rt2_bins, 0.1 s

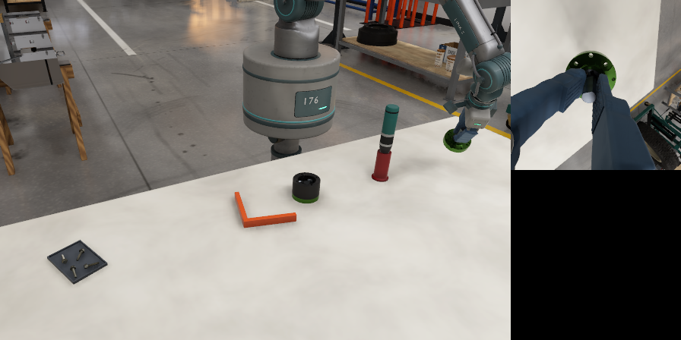R 572 220 131, -42 32 -85, -64 56 53, 15. Base. Camera 1278 -799 635, -77 40 -50, 46 89 1

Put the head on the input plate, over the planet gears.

0 132 110 132 124 124 124 255 128 128 128
